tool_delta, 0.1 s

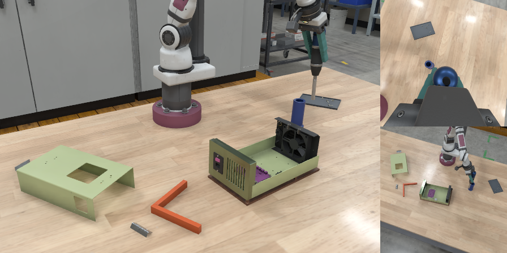R 370 320 1119, 36 90 24, 62 -4 -79, 34. Camera 583, 0 44 90, 100 0 0

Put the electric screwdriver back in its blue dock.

R521461508511500484467
